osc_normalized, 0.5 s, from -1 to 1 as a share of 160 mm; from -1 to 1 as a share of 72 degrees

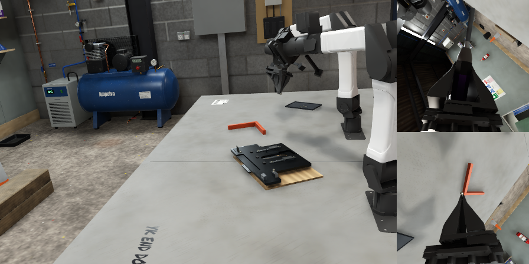R 338 -375 153, 35 31 -88, 61 64 46, 2. L 328 -120 327, 67 -73 -14, 56 61 -56, 30. Camera 276 1222 540, 25 -91 -32, -97 -23 -10

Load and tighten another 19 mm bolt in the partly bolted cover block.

[-0.029, 0.558, 0.275, 0.304, 0.118, -0.351, 1.00, 0.011, -0.095, -0.062, -0.017, 0.000, 0.009, 0.49]
